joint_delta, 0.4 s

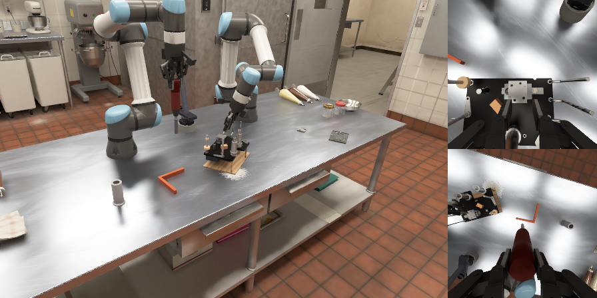R joints -4 -17 92 73 90 -19, 414 -307 431, -3 0 -100, 26 -97 -1, 37. L joints 30 10 107 109 71 57, 381 -4 164, -28 -21 -94, -50 87 -4, 34. Camera 1461 -911 775, -68 56 -46, 62 79 4

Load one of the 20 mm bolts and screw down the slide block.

R502499499501503502464 L407463504443542357500
